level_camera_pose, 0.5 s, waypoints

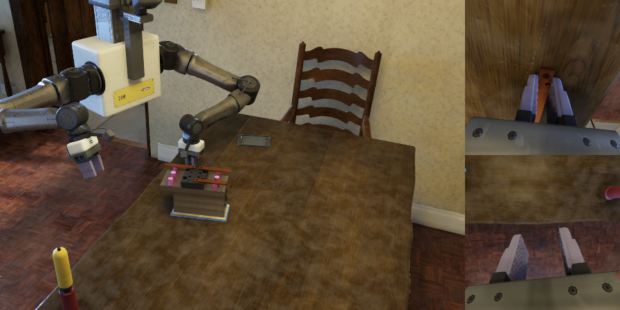R -390 784 1202, 31 91 -26, -16 -22 -96, 44. L -131 1031 1669, 0 100 0, -93 0 38, 15. Base. Camera 1046, 2 51 86, 100 -4 0
R402696551531591474484478404044 L467758667500600500407500538015 B500500500

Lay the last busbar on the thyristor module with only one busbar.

R429691578552585510525497403041 L472732661479587455408498539006
